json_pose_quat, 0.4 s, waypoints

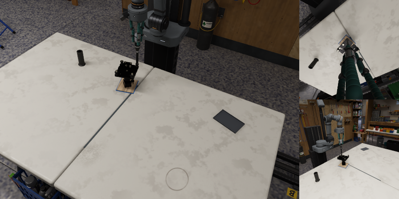R 439 65 304, 0 0 -100, -14 99 0, 32. Base. Camera 1547 648 1098, -65 -29 -71, -44 90 4
{"arm": {"position": [0.439, 0.065, 0.304], "rotation": [0.001, 0.072, -0.997, 0.000], "gripper": 0.032}, "base": [0.000, 0.000, 0.000]}

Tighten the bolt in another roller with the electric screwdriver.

{"arm": {"position": [0.439, 0.065, 0.302], "rotation": [0.001, 0.072, -0.997, -0.003], "gripper": 0.001}}
